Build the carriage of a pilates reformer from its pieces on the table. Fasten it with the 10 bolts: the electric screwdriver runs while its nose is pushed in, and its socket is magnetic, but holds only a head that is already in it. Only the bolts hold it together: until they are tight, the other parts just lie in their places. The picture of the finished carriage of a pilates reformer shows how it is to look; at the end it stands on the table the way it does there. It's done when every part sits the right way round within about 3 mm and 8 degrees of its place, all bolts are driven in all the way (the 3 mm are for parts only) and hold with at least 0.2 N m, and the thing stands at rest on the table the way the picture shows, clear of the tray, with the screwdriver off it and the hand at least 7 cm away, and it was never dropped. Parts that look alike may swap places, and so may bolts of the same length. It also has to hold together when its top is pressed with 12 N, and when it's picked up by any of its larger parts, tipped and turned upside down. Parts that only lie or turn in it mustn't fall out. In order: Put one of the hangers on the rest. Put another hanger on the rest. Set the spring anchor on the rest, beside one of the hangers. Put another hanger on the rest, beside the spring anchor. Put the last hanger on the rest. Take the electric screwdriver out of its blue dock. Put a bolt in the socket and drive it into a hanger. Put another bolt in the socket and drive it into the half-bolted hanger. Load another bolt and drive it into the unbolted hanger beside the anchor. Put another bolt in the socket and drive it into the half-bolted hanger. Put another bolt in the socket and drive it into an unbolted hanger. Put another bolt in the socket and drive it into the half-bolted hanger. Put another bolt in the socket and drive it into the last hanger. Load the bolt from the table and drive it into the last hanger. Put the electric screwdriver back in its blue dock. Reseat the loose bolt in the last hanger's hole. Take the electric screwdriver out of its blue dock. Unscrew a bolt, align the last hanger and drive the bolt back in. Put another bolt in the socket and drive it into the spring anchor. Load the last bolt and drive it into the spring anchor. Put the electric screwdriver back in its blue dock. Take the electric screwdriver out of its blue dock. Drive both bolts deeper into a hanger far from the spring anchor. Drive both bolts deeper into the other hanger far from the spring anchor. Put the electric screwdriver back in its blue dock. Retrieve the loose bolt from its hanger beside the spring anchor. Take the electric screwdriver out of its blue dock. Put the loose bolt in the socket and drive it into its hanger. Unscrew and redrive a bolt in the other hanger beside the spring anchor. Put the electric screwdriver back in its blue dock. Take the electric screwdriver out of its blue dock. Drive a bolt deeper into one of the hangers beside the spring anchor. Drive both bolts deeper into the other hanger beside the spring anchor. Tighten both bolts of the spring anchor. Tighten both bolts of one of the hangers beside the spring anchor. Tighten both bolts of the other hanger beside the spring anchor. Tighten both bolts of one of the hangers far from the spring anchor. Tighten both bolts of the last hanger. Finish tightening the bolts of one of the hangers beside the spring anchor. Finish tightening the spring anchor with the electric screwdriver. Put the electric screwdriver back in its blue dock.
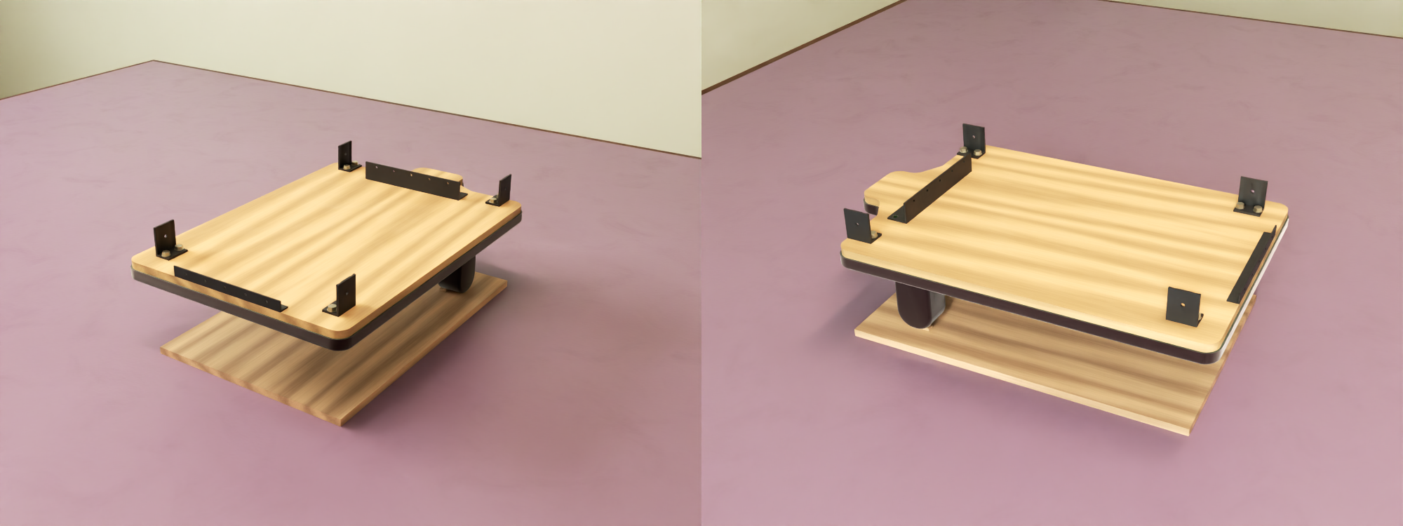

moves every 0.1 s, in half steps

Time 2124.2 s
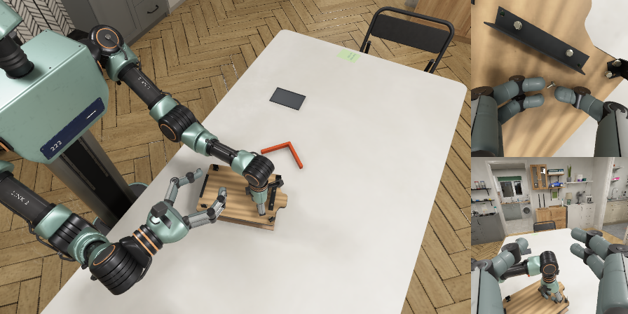C556 R480646331569500572572502431056t500463646i512536647m488536647e385694321 L509752370499600505520505402011t500514629i512487630m488486630e444693415

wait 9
L497500502
L497502502
L497504502
hold
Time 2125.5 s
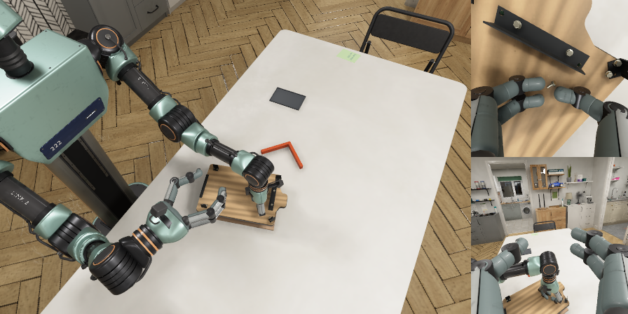C556 R479646331569500572572502431056t500463646i512536647m488536647e385694321 L508752370499600505520505402010t500514629i512487630m488487630e444693415

Lt500501501
hold
Lt500496501i500505500m500504500
L498500501
Lm500505500
